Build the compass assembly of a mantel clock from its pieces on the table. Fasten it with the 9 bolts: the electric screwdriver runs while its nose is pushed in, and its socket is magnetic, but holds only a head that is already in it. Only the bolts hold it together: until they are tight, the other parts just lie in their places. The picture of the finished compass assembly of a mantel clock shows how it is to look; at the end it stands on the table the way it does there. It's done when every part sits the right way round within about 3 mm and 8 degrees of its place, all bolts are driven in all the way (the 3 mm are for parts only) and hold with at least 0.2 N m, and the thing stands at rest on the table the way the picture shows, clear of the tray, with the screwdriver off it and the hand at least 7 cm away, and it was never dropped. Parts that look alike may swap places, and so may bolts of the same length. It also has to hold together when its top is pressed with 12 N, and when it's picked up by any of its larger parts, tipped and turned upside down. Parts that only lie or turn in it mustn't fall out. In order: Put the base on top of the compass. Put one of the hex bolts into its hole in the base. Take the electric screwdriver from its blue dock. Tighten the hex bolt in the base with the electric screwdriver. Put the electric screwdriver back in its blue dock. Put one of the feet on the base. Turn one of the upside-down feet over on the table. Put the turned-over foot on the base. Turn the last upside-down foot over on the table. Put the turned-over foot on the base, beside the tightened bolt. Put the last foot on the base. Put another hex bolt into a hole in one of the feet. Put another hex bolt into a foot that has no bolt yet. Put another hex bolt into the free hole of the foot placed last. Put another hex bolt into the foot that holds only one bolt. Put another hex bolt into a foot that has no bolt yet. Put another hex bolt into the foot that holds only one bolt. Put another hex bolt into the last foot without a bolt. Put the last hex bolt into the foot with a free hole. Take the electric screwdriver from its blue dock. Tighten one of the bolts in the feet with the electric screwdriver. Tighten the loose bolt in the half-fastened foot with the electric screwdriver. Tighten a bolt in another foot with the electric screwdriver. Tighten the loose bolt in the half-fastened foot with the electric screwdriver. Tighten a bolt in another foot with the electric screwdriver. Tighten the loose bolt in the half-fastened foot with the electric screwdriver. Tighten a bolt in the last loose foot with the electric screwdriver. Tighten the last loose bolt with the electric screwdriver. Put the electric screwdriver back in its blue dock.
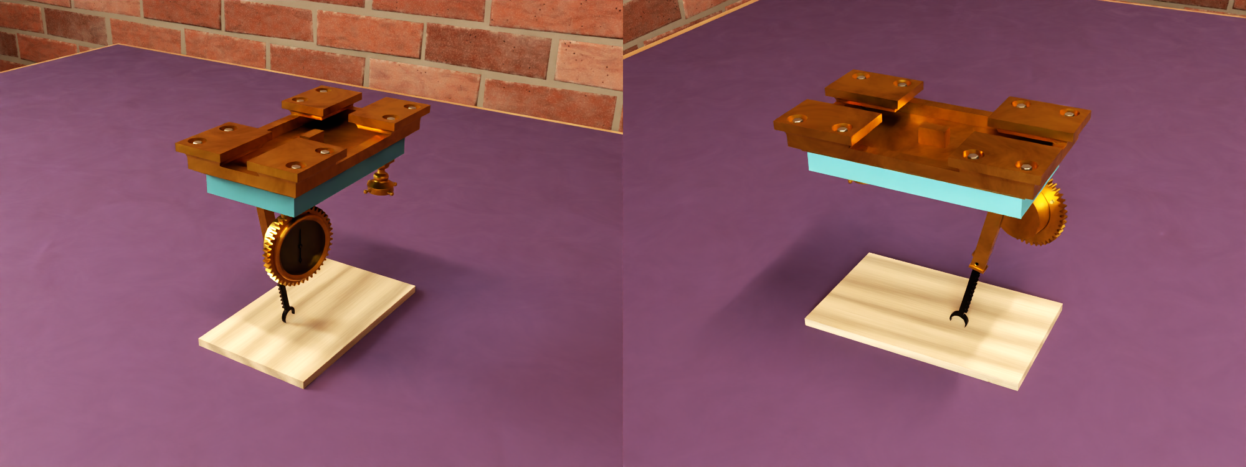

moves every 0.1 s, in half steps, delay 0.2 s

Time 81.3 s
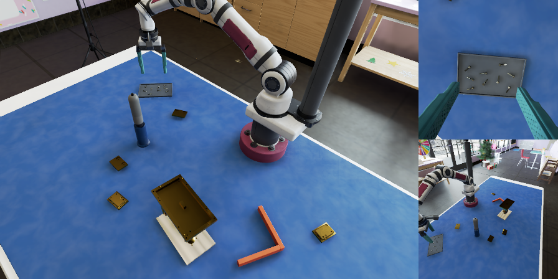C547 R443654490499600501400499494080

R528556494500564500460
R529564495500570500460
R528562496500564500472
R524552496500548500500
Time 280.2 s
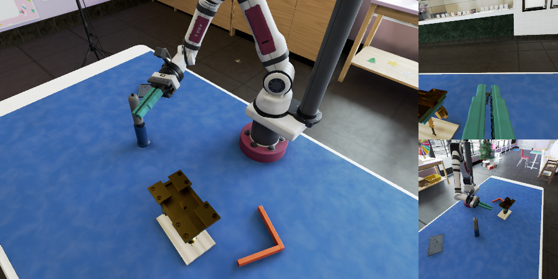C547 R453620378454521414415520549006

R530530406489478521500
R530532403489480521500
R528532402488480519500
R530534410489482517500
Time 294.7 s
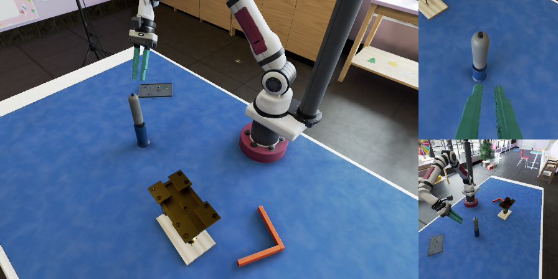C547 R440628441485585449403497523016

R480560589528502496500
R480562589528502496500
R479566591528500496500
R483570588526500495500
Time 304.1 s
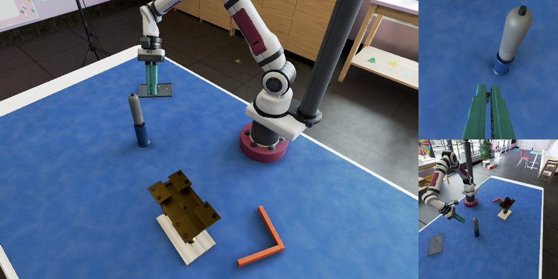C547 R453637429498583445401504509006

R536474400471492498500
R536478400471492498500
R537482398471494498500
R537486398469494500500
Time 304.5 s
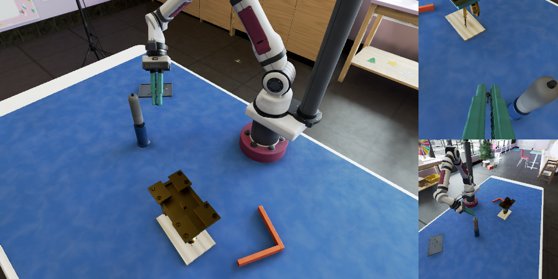C547 R460632408502571430400507504006

R535488402469494500500
R534490404471492498500
R534492404472492499500
R537494403471494501500
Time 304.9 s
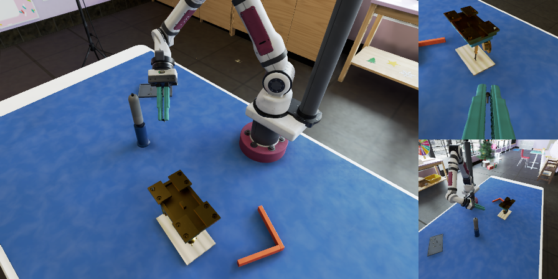C547 R468630387506556417400507498006

R539496404469494500500
R539498404471494498500
R536502405472494499500
R533508405472494499500
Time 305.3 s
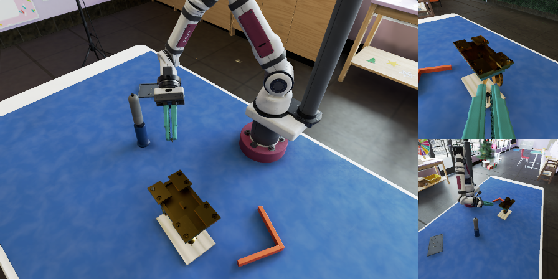C547 R476630367510539408401507491006

R531514413474494500500
R530514425477496500500
R523512444483498501500
R516508463488498500500
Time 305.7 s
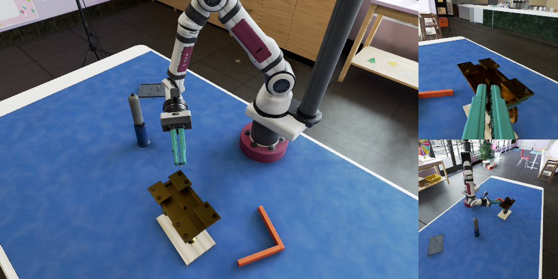C547 R483632349515522403401505486006

R508504479
hold
hold
hold
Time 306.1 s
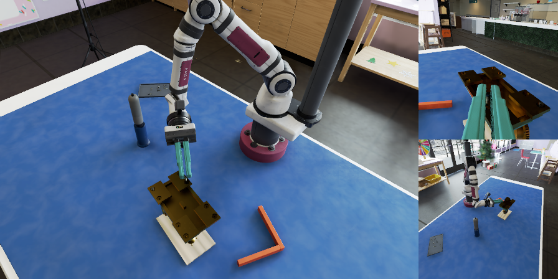C547 R485633344516517403401504485006

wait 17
R500502500
R500506500
R503508499
R503510499
R502510501
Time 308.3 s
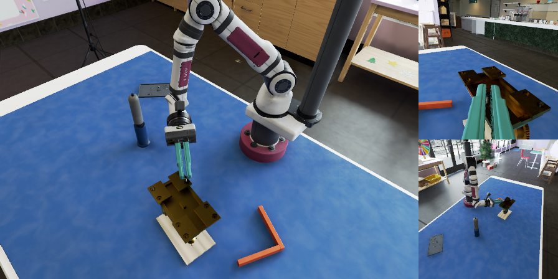C547 R485634344516517403401504485006

R500508500
R500506500
R499504502
hold
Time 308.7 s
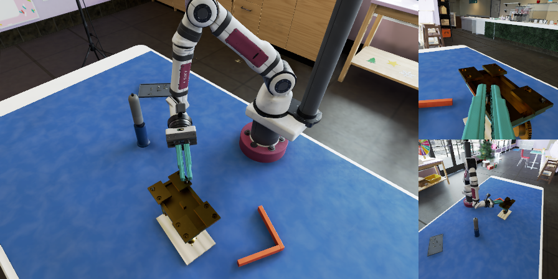C547 R485636344516517403401504485006

R500502500
hold
R500502500
hold
hold
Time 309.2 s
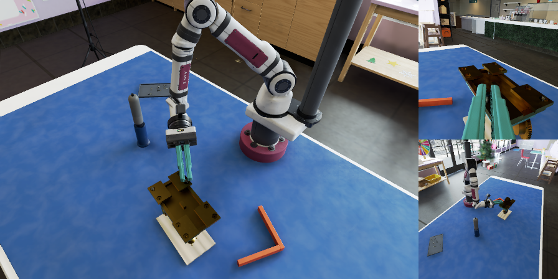C547 R485636344516517403401504485006

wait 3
R500502500
R500506500500500500515
R500504500500500500507
hold
hold
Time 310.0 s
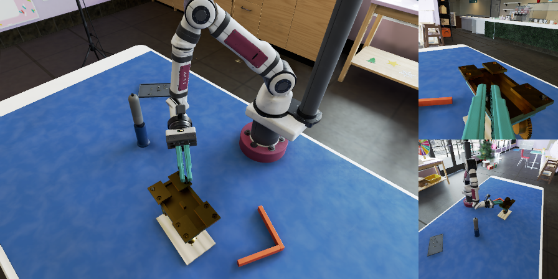C547 R485637344516517403401504485006

hold
hold
hold
hold
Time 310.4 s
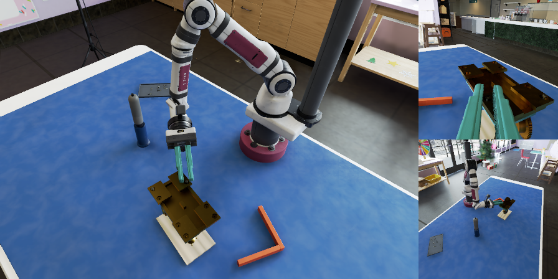C547 R485637344516517403401504485013

hold
hold
hold
hold
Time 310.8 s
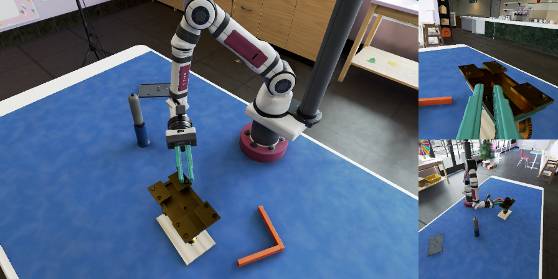C547 R485637344516517403401504485013

hold
hold
hold
hold
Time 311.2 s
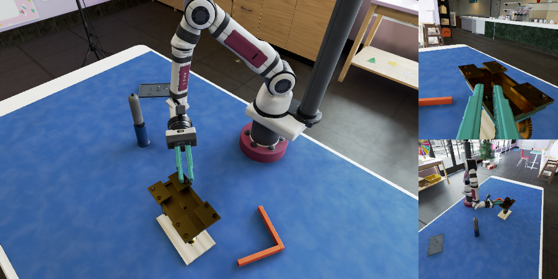C547 R485637344516517403401504485013

hold
hold
hold
hold
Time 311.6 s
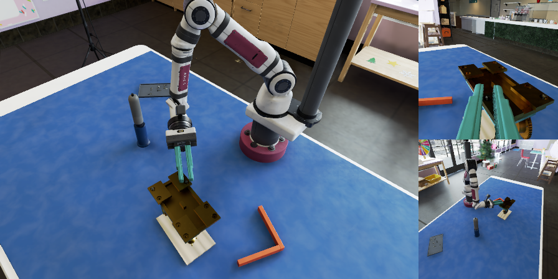C547 R485637344516517403401504485013

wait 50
R500498500
R500492500
R500482507499498502500
R498474518500494504500
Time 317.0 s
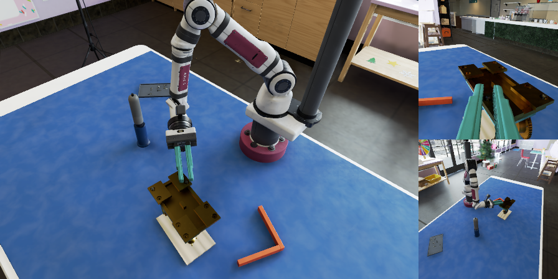C547 R485637344516517403401504485013

R496468533501488510500
R490468550503480518500
R485472569503472525503
R481480583504466528500
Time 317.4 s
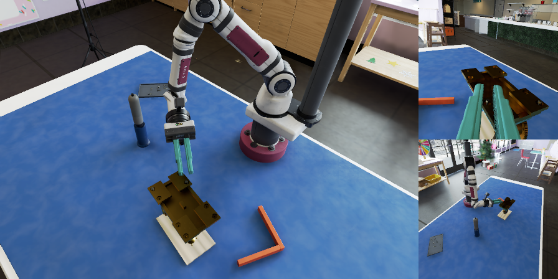C547 R485631349520518404402499479013

R481490594504462531500
R481496602505462534500
R482500604505460534500
R484500605507460535500
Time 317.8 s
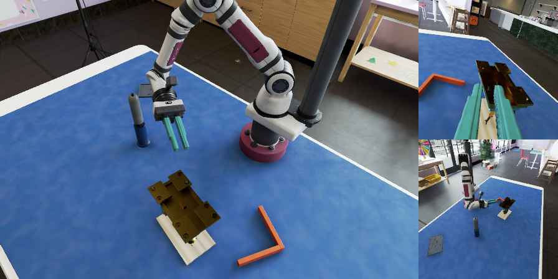C547 R481627367538527411412480456016

R483502607506460536500
R482506609506458536500
R482508609505458534500
R481506610505458534500
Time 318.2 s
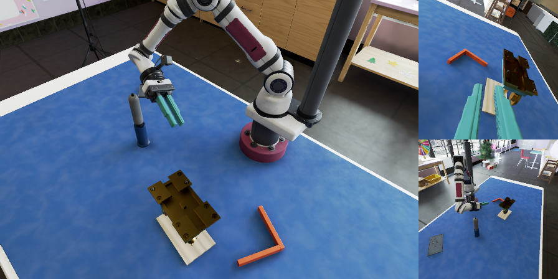C547 R477627389552542425435462434016

R477510608507460535500
R476516603507460535500
R477522601506460532500
R475530605506462532500
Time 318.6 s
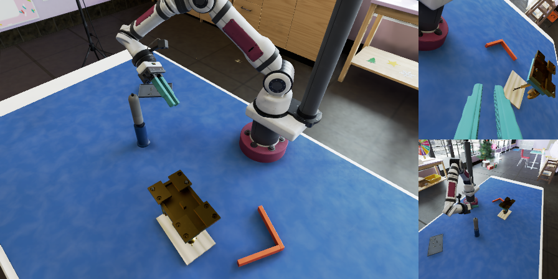C547 R472628411558558443467453418016

R473536603506462532500
R473540601508462533500
R474544599508462533500
R475546600507462535500
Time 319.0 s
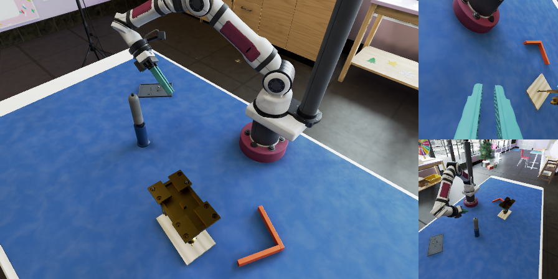C547 R467634432556573461501452412016

R474546599505462534500
R473546596506464532500
R471546595508466533500
R468548596508466533500
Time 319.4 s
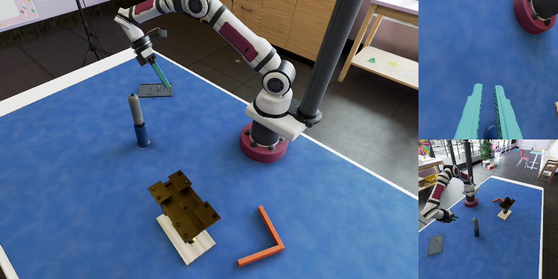C547 R462643452545586476534459415016

R467550595508464533500
R468552593506464532500
R467552590506466532500
R466556589509466531500
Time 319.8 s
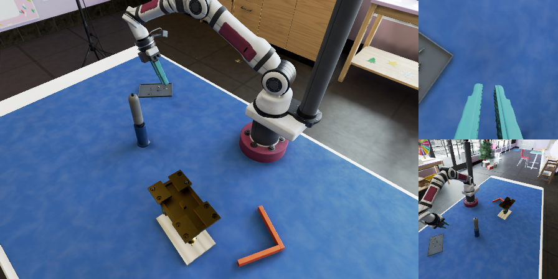C547 R456653472530595489561472426016

R467558588509466531500
R469556580505470529500
R475552567506474525500
R478546550504480519500
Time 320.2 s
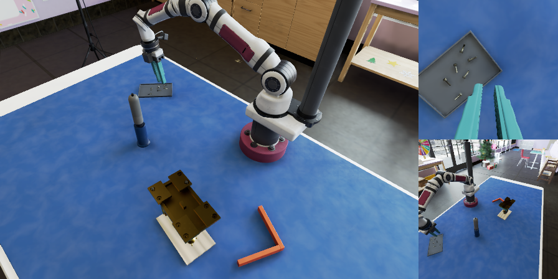C547 R450664490511599497580489442016

R484534533503488514500
R489524517504494509500
R494514506
R497506501
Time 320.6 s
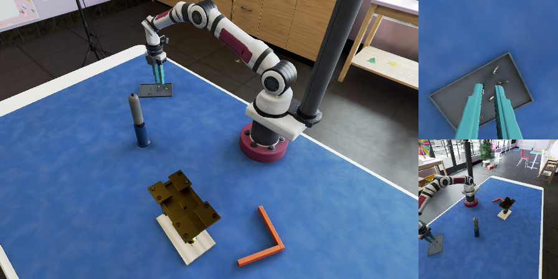C547 R446673499500600499587500451016

hold
hold
hold
hold
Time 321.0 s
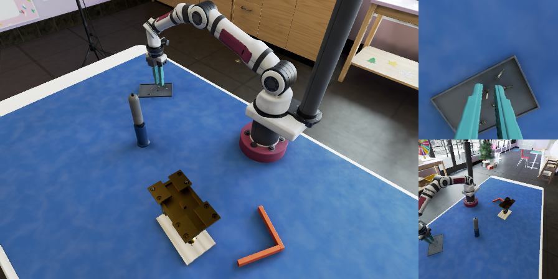C547 R446674499499600500588501452016

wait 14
R500502500498498499500
R500506500498498499495
R500508500500498500500
R499508502500498500500
R497508501500498500500
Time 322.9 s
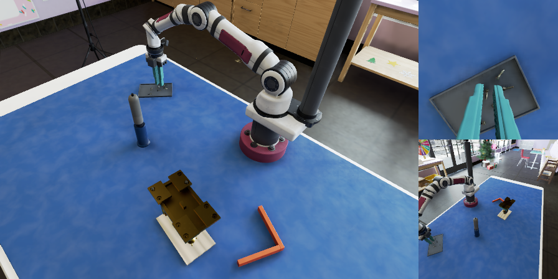C547 R446675499499600500588501453011

R498508499
R498508499
R500506500
R500506500
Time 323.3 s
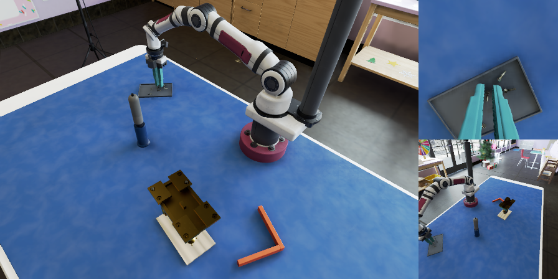C547 R445677499499600500589501454011

R501506498
R500506500
R500504500
R500504500
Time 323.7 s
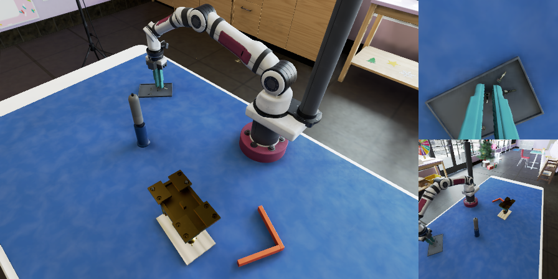C547 R445678499499600500589501453011

hold
R500504500500500500489
hold
hold
hold
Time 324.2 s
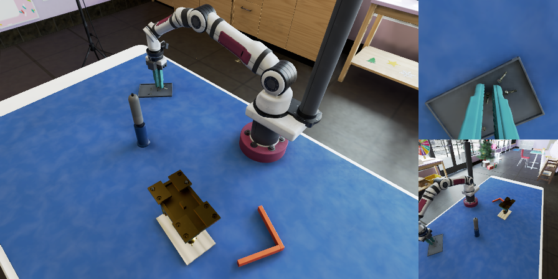C547 R445678499499600500588501453006

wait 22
R500502500
R500496500
R501488494497502501500
R503478483491510499500
R508470468483518494500
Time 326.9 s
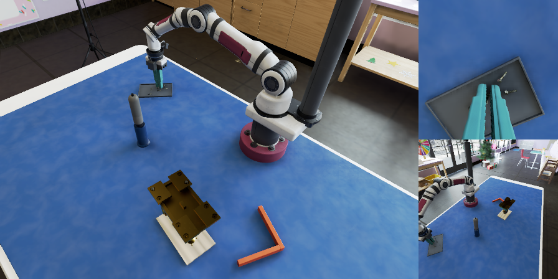C547 R445677499499600500588501453006

R512464446473530490500
R516460425465540488500
R519460408459546482500
R523464399458546476500
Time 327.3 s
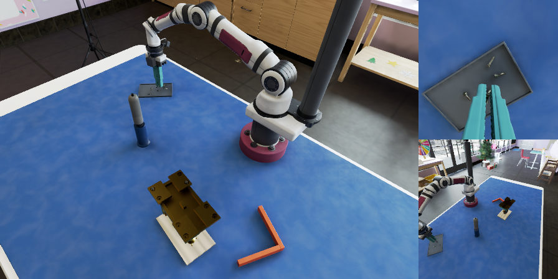C547 R447671491502599486580490440006

R526466394460546473500
R530466391461546471500
R530468391464544468500
R529468393466542464500
